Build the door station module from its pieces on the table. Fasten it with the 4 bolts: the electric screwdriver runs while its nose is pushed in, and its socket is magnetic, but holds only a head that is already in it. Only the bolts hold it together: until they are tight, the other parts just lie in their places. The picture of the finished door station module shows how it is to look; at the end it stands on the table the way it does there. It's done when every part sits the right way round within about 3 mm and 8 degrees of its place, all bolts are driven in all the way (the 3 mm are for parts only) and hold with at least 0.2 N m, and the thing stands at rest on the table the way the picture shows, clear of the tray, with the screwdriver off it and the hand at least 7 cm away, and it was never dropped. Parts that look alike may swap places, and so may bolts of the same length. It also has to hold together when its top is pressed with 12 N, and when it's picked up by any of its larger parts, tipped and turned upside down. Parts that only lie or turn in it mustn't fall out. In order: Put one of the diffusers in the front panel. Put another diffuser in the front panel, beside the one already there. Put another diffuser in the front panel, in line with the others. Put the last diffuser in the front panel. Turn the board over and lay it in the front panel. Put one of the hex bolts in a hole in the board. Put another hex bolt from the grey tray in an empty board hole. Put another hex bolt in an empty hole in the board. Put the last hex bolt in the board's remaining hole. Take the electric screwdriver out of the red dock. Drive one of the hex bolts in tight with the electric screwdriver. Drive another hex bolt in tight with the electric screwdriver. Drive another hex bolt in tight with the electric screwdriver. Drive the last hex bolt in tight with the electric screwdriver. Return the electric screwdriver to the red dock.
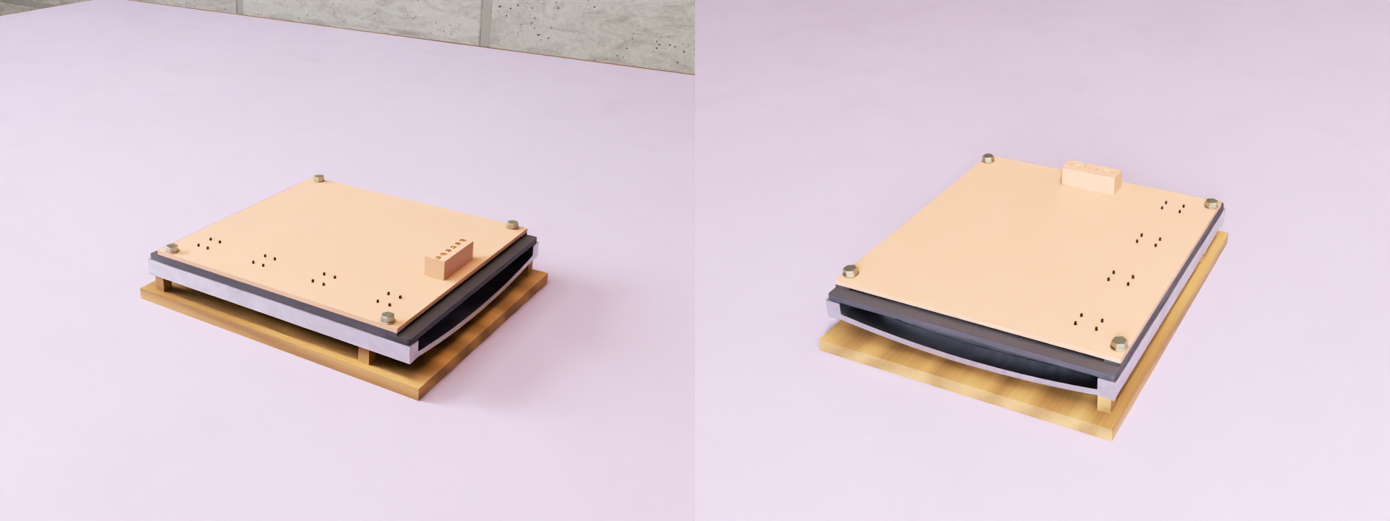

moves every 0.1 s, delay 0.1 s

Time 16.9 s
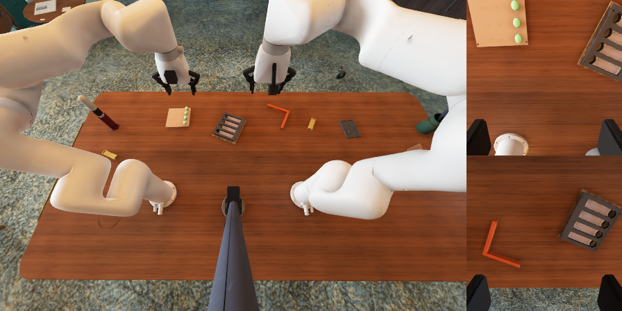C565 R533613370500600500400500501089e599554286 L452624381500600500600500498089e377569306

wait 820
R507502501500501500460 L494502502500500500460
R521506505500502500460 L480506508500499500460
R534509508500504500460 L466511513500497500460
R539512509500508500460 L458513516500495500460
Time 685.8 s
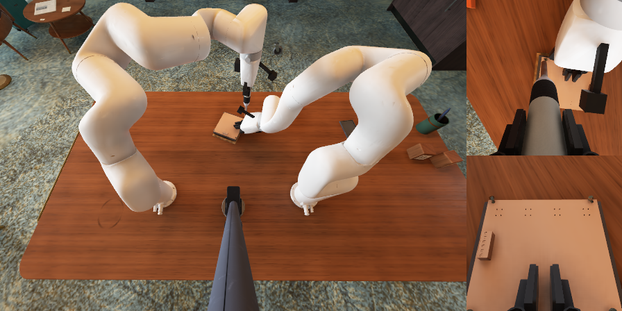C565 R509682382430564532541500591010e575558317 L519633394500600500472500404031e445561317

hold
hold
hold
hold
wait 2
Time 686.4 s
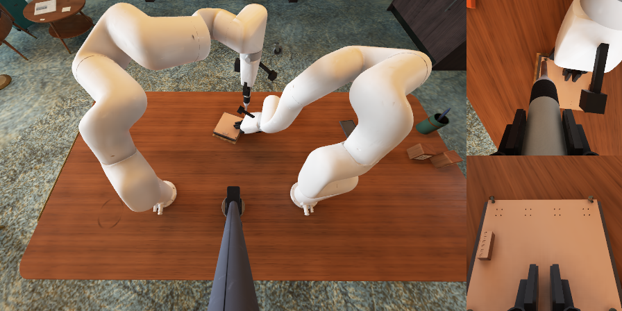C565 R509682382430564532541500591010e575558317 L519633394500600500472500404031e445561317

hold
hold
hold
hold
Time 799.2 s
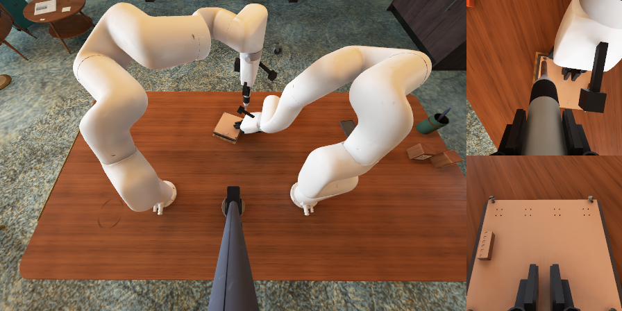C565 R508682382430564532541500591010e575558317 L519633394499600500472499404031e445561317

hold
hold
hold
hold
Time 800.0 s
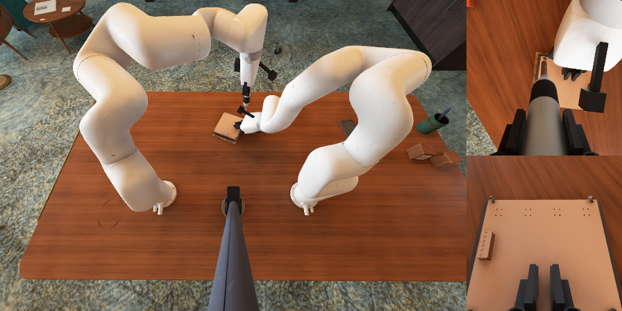C565 R508682382430564532541500591010e575558317 L519633394499600500472499404031e445561317

hold
hold
hold
hold
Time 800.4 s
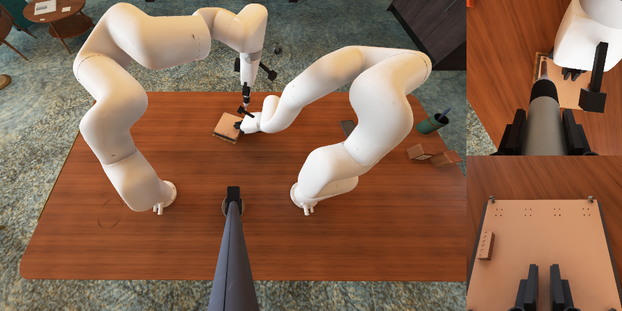C565 R508682382430564532541500591010e575558317 L519633394499600500472499404031e445561317

hold
hold
hold
hold
hold
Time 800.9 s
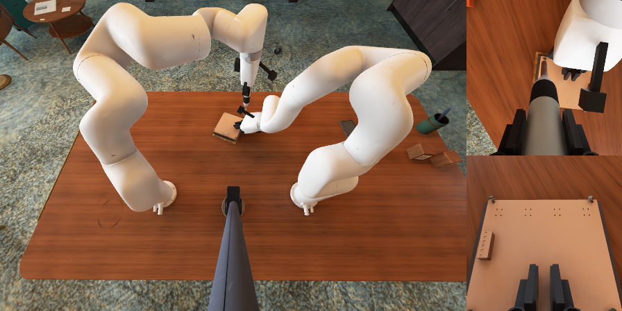C565 R508682382430564532541500591010e575558317 L519633394499600500472499404031e445561317

hold
hold
hold
hold
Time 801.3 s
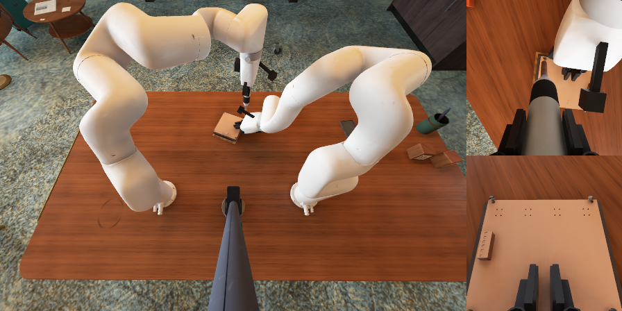C565 R508682382430564532541500591010e575558317 L519633394499600500472499404031e445561317

hold
hold
hold
hold
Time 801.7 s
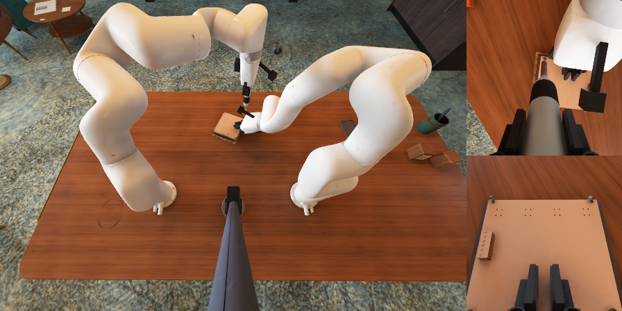C565 R508682382430564532541500591010e575558317 L519633394499600500472499404031e445561317

hold
hold
hold
hold
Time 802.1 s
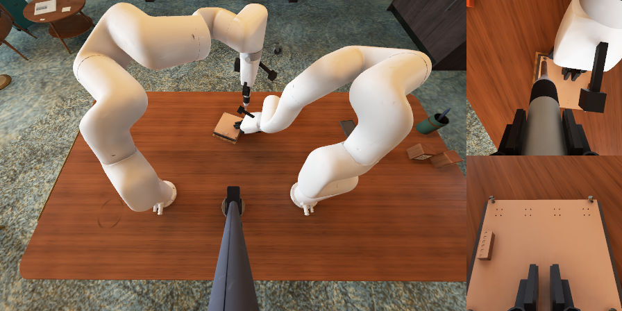C565 R508682382430564532541500591010e575558317 L519633394499600500472499404031e445561317

hold
hold
hold
hold
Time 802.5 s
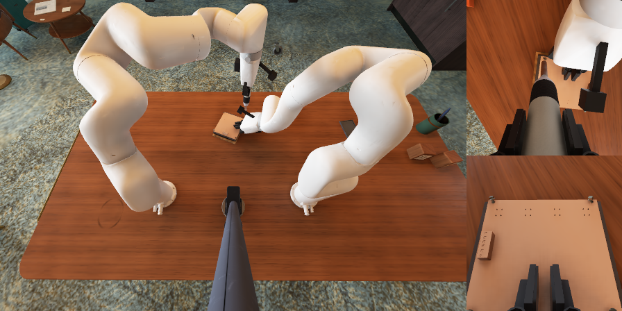C565 R508682382430564532541500591010e575558317 L519633394499600500472499404031e445561317

hold
hold
hold
hold
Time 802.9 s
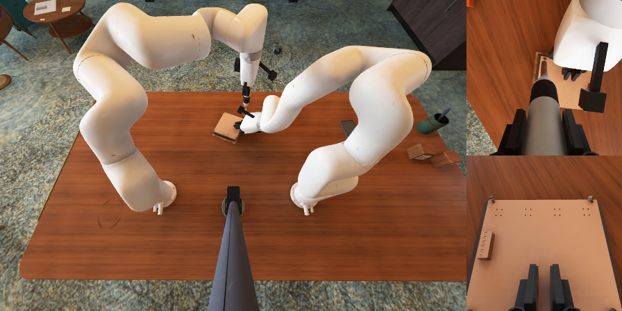C565 R508682382430564532541500591010e575558317 L519633394499600500472499404031e445561317

hold
hold
hold
hold
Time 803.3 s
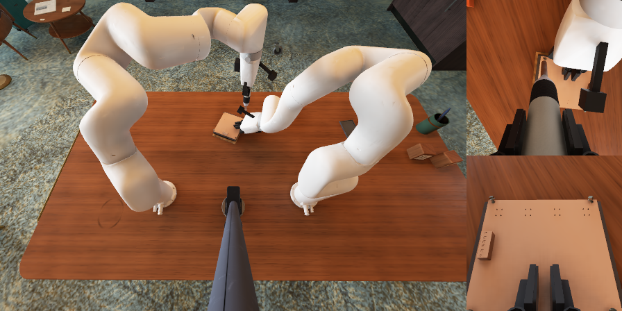C565 R508682382430564532541500591010e575558317 L519633394499600500472499404031e445561317

hold
hold
hold
hold
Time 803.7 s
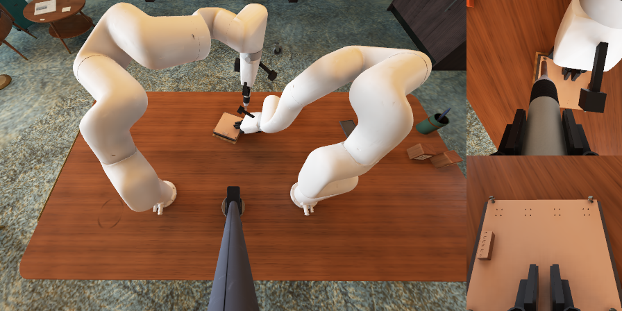C565 R508682382430564532541500591010e575558317 L519633394499600500472499404031e445561317

hold
hold
hold
hold
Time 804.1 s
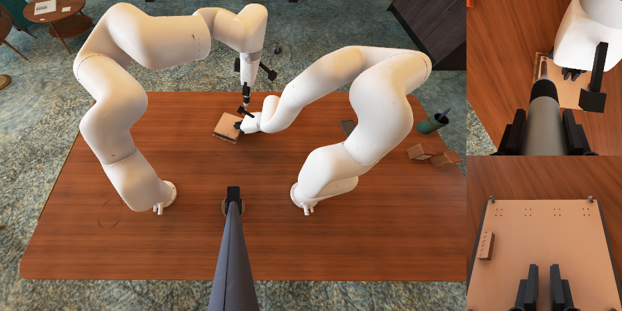C565 R508682382430564532541500591010e575558317 L519633394499600500472499404031e445561317

hold
hold
hold
hold
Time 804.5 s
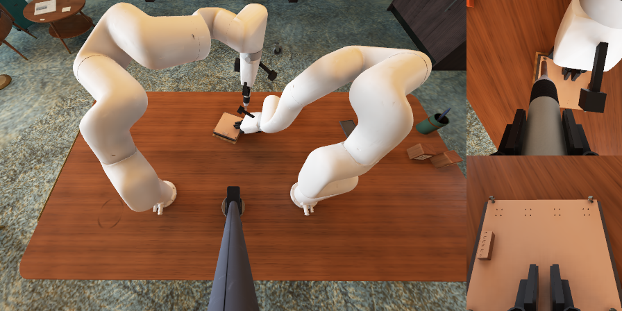C565 R508682382430564532541500591010e575558317 L519633394499600500472499404031e445561317

hold
hold
hold
hold
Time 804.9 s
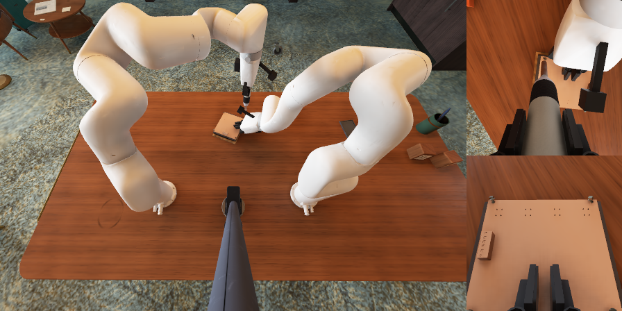C565 R508682382430564532541500591010e575558317 L519633394499600500472499404031e445561317

hold
hold
hold
hold
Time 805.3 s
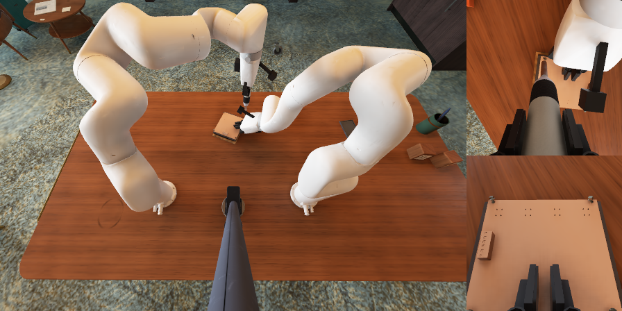C565 R508682382430564532541500591010e575558317 L519633394499600500472499404031e445561317

hold
hold
hold
hold
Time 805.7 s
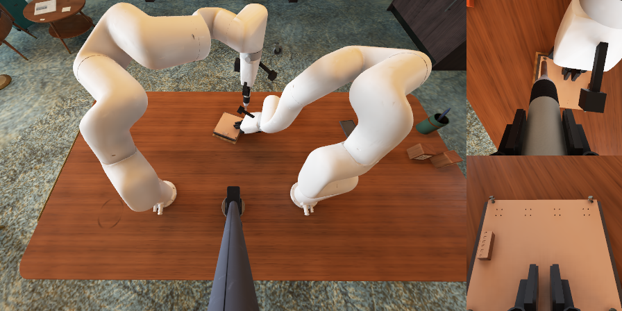C565 R508682382430564532541500591010e575558317 L519633394499600500472499404031e445561317

hold
hold
hold
hold
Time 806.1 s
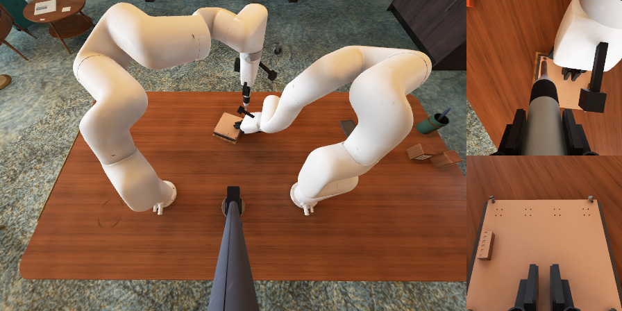C565 R508682382430564532541500591010e575558317 L519633394499600500472499404031e445561317

hold
hold
hold
hold
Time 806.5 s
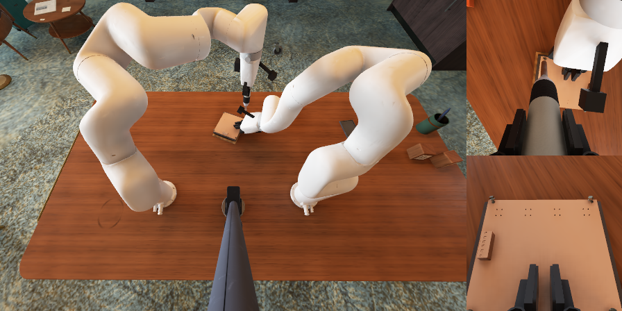C565 R508682382430564532541500591010e575558317 L519633394499600500472499404031e445561317

hold
L500502500
L500507499
L499512498
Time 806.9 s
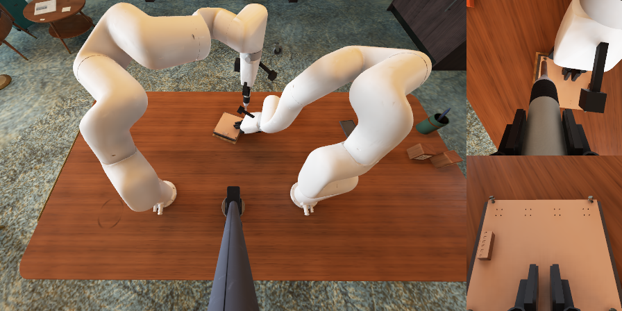C565 R508682382430564532541500591010e575558317 L519633394499600500472500404031e445561317

L499514498
L500510499
L500505500
hold
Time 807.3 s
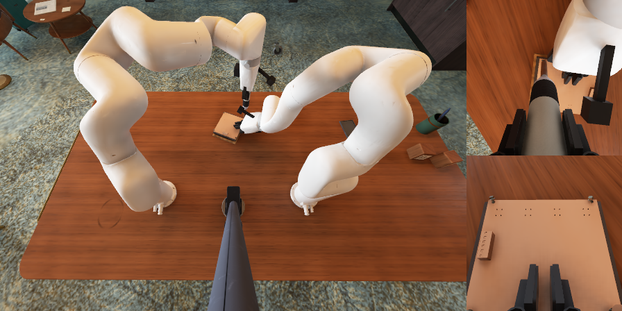C565 R508682382430564532541500591010e575558317 L518639393499600499472499404031e445561317

hold
hold
hold
hold
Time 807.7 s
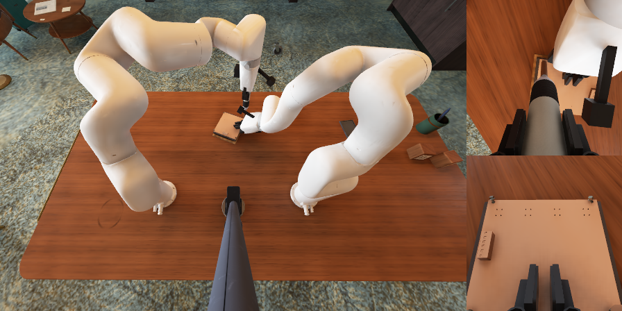C565 R508682382430564532541500591010e575558317 L519639393499600500472499404031e445561317

hold
hold
hold
hold
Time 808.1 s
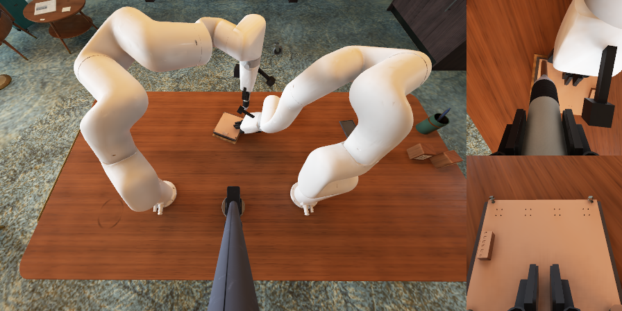C565 R508682382430564532541500591010e575558317 L519639393499600500472499404031e445561317

hold
hold
hold
hold
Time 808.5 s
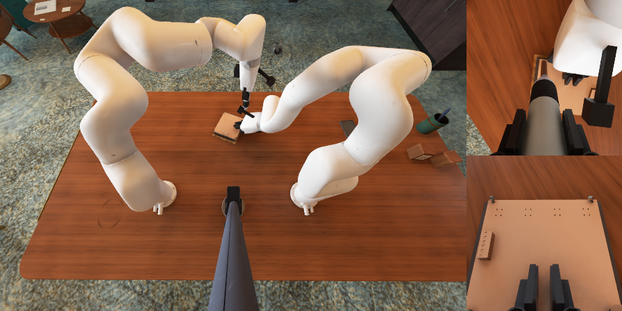C565 R508682382430564532541500591010e575558317 L519639393499600500472499404031e445561317

hold
hold
hold
hold
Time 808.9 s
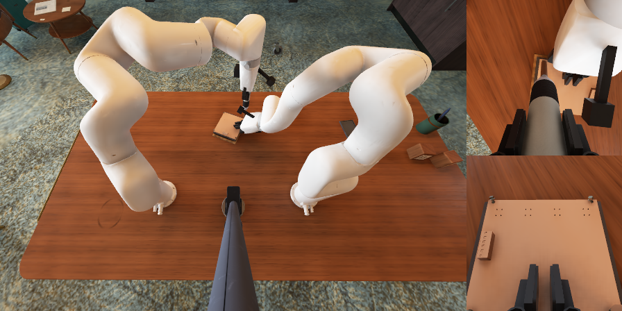C565 R508682382430564532541500591010e575558317 L519639393499600500472499404031e445561317

hold
hold
hold
hold
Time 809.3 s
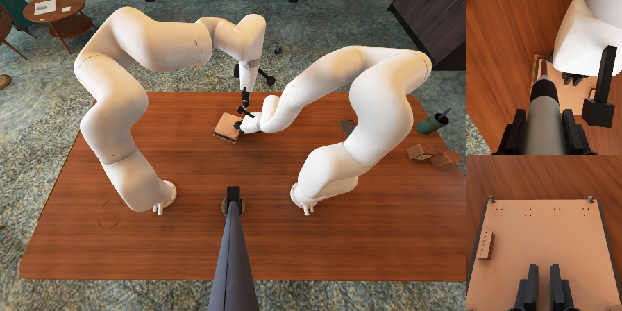C565 R508682382430564532541500591010e575558317 L519639393499600500472499404031e445561317

hold
hold
hold
hold
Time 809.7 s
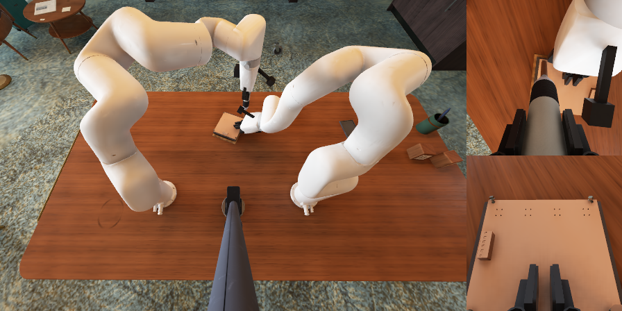C565 R508682382430564532541500591010e575558317 L519639393499600500472499404031e445561317

hold
hold
hold
hold
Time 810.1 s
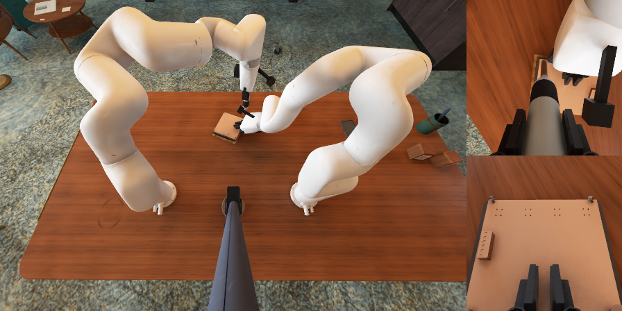C565 R508682382430564532541500591010e575558317 L519639393499600500472499404031e445561317

hold
hold
hold
hold
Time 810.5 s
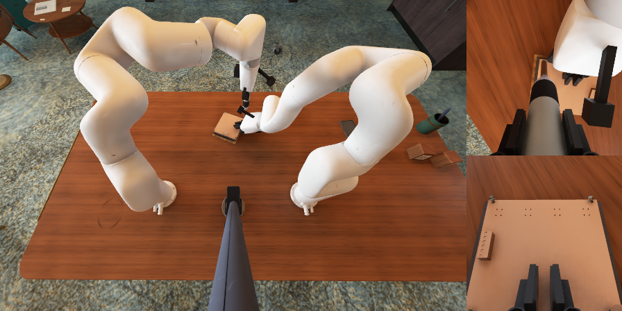C565 R508682382430564532541500591010e575558317 L519639393499600500472499404031e445561317

hold
hold
hold
hold
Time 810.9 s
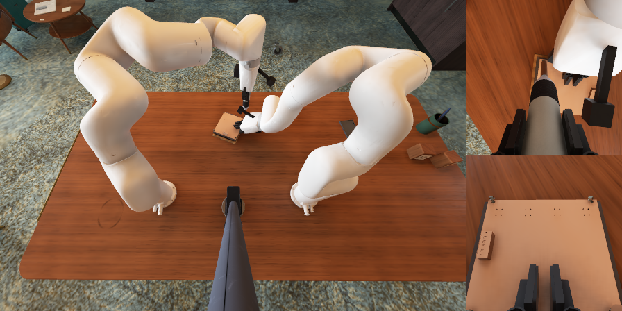C565 R508682382430564532541500591010e575558317 L519639393499600500472499404031e445561317

hold
hold
hold
hold
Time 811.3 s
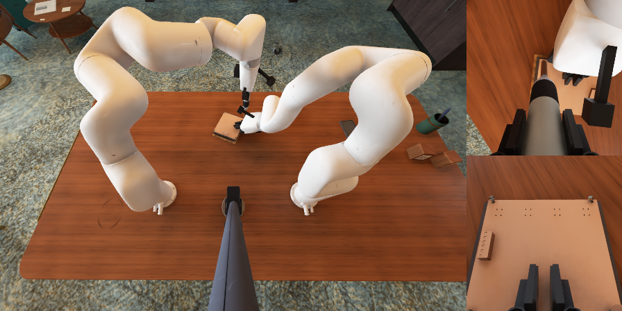C565 R508682382430564532541500591010e575558317 L519639393499600500472499404031e445561317

hold
hold
hold
hold
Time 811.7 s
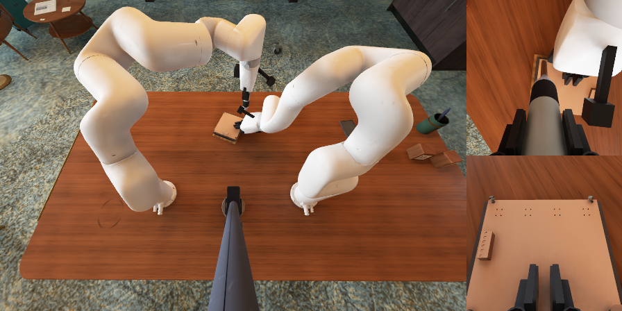C565 R508682382430564532541500591010e575558317 L519639393499600500472499404031e445561317

hold
hold
hold
hold
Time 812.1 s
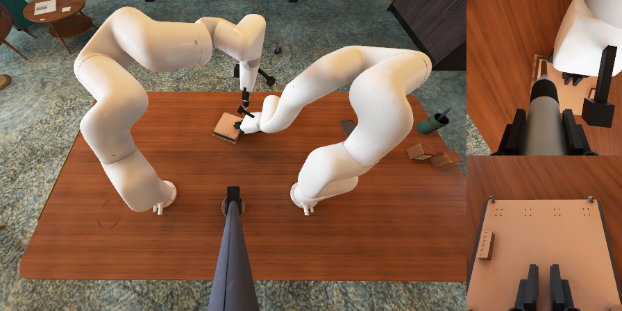C565 R508682382430564532541500591010e575558317 L519639393499600500472499404031e445561317

hold
hold
hold
hold
hold
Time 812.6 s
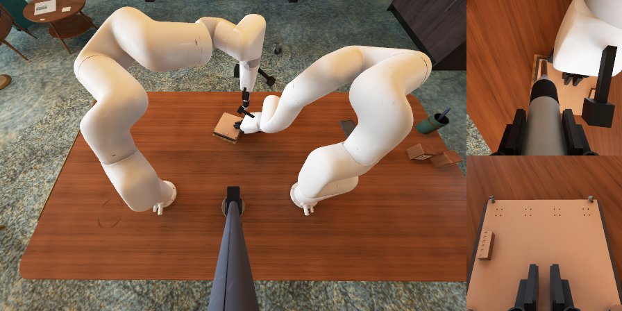C565 R508682382430564532541500591010e575558317 L519639393499600500472499404031e445561317

hold
hold
hold
hold
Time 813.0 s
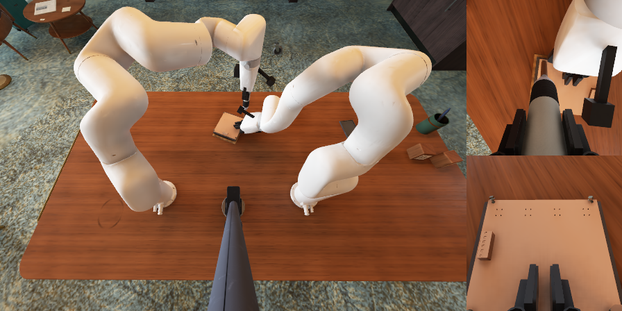C565 R508682382430564532541500591010e575558317 L519639393499600500472499404031e445561317

hold
hold
hold
hold
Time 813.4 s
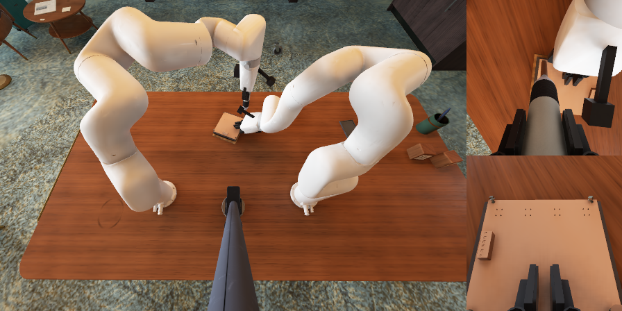C565 R508682382430564532541500591010e575558317 L519639393499600500472499404031e445561317

hold
L500498500
L501493500
L501488501
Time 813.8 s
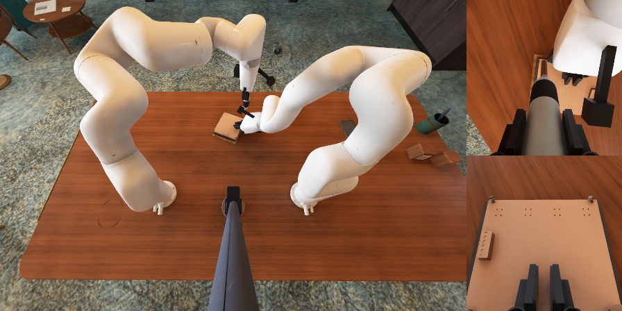C565 R508682382430564532541500591010e575558317 L518639393499600499472499404031e445561317

L501484502
L500485501
L500491501
hold
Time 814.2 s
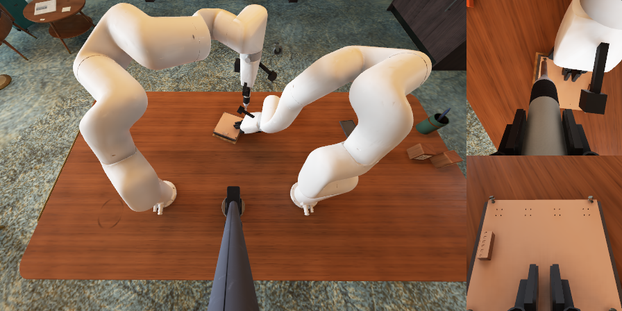C565 R508682382430564532541500591010e575558317 L519633394500600500472500404031e445561317

L500500500
hold
hold
hold
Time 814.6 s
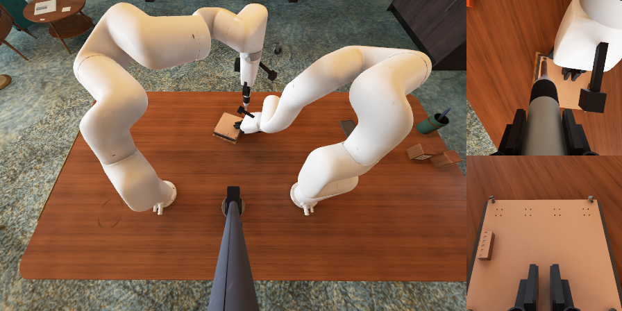C565 R508682382430564532541500591010e575558317 L519633394499600500472499404031e445561317

hold
hold
hold
hold
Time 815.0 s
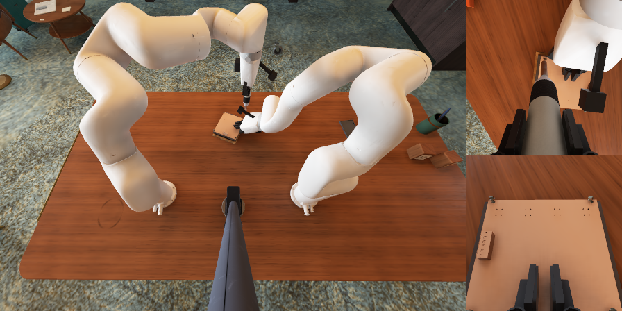C565 R508682382430564532541500591010e575558317 L519633394499600500472499404031e445561317

hold
hold
hold
hold
